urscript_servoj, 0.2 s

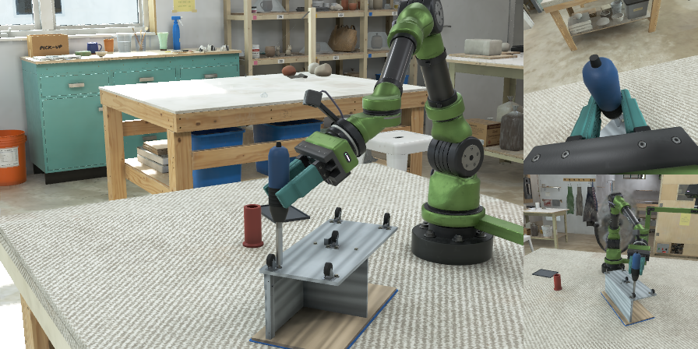R joints -3 19 31 106 -101 41 -89, 529 181 246, 85 -5 -52, -5 -100 0, 33. Camera 1087 1149 540, -46 -85 -23, -88 48 -2
servoj([-0.0588, 0.3363, 0.5374, 1.8449, -1.7633, 0.7152, -1.5538])
rq_move(166)

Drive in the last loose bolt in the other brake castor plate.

servoj([-0.0606, 0.3430, 0.5358, 1.8480, -1.7690, 0.7136, -1.5438])
rq_move(255)
